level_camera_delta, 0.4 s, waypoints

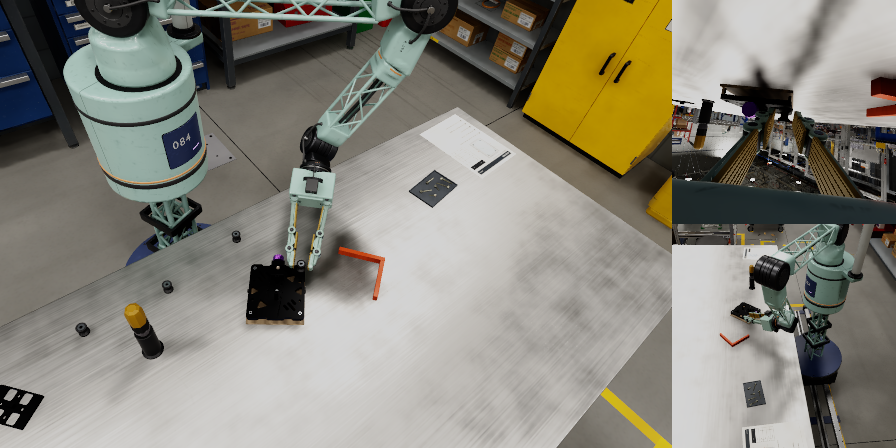R 1 953 673, -9 38 -92, 100 0 -10, 36. Base. Camera 1011, 7 76 64, 100 -9 0

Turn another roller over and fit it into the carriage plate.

R502471527500500500501 B500500500
